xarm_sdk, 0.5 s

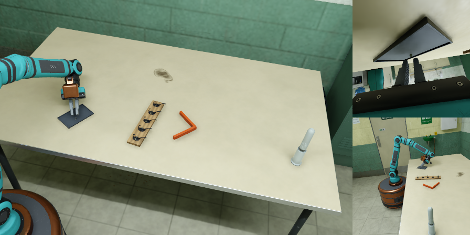R 592 40 32, -56 -59 -58, 73 -69 0, 12. Base. Camera -94 -1009 1199, 59 39 -71, 60 -80 5
arm.set_servo_cartesian([591.8, 39.6, 32.0, 179.6, 54.5, 46.3])
arm.set_gripper_position(96)
base.move(0.0, 0.0, 0.0)

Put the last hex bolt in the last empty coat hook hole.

arm.set_servo_cartesian([586.9, 30.8, 18.2, 180.3, 54.6, 46.5])
base.move(0.0, 0.2, 0.0)
